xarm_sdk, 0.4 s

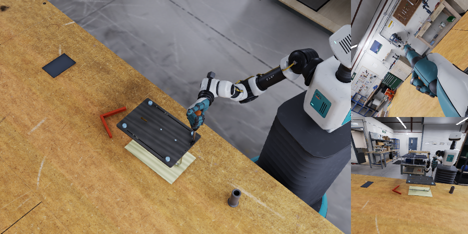R 560 -152 372, 25 97 7, 97 -26 3, 0, tips 64 96 80, 22 32 65, 5 29 64, -11 31 67, -28 39 71. Base. Camera 1193 520 1703, -35 -47 -81, -84 54 5
arm.set_servo_cartesian([559.5, -151.9, 371.6, 24.9, -85.6, -129.6])
arm.set_gripper_position(0)
arm.move_thumb(63.8, 95.9, 79.7)
arm.move_index(21.9, 31.6, 65.5)
arm.move_middle(4.6, 29.1, 64.3)
arm.move_ring(-11.4, 30.5, 67.0)
arm.move_little(-27.9, 38.5, 71.4)
base.move(0.0, 0.0, 0.0)

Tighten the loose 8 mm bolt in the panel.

arm.set_servo_cartesian([560.0, -151.3, 367.2, 27.4, -85.8, -132.1])
arm.move_thumb(63.9, 95.8, 79.7)
arm.move_index(21.6, 35.0, 61.6)
arm.move_middle(4.8, 33.0, 58.1)
arm.move_ring(-11.4, 32.8, 62.4)
arm.move_little(-27.9, 39.0, 69.9)
base.move(0.1, 0.0, 0.0)
